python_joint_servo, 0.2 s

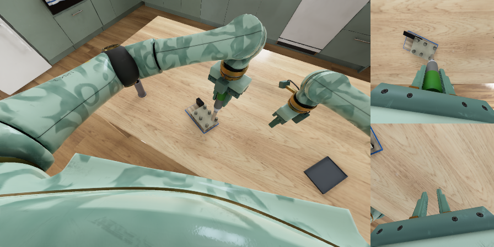R joints 56 56 -62 106 102 -109 39, 441 -300 123, 0 0 -100, 66 -75 0, 23. L joints 79 1 -75 85 117 -129 93, 436 -55 219, -1 1 -100, -55 -84 0, 31. Torso joints 345. Base. Camera 126 12 602, 45 9 -89, 19 -98 0
right.servo_j([0.970, 0.971, -1.078, 1.854, 1.787, -1.900, 0.683])
right.gripper.move(0.023)
left.servo_j([1.375, 0.013, -1.315, 1.484, 2.049, -2.247, 1.625])
left.gripper.move(0.031)
torso.move(0.345)
base.move(0.000, 0.000, 0.000)

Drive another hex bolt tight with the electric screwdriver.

right.servo_j([0.969, 0.972, -1.078, 1.856, 1.787, -1.900, 0.685])
left.servo_j([1.363, -0.052, -1.285, 1.371, 1.999, -2.256, 1.483])
left.gripper.move(0.000)
